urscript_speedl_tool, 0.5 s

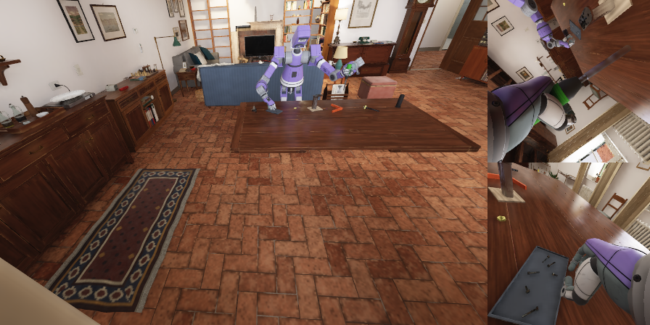R 235 783 1908, 15 98 11, 63 -1 -78, 5, tips 17 32 106, 18 61 108, 6 44 74, -10 40 66. L 861 466 1817, -23 14 -96, 96 -14 -25, 0, tips 16 -37 124, 18 -45 124, 6 -41 76, -10 -39 73. Base. Camera 1571, -3 59 81, 100 5 0

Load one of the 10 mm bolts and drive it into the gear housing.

speedl(in_tool([0.014, -0.001, 0.017, 0.00, 0.00, 0.02]), a=5) # right
rq_move(241) # right
set_thumb([0.000, 0.000, 0.000]) # right
set_index([0.000, 0.000, 0.000]) # right
set_middle([0.000, 0.000, 0.000]) # right
set_ring([0.000, 0.000, 0.000]) # right
speedl(in_tool([0.000, 0.000, 0.000, 0.00, 0.00, 0.00]), a=5) # left
rq_move(255) # left
set_thumb([-0.002, -0.001, -0.002]) # left
set_index([0.000, 0.000, 0.000]) # left
set_middle([0.000, 0.000, 0.000]) # left
set_ring([0.000, 0.000, 0.000]) # left
set_base([0.000, 0.000, 0.000])
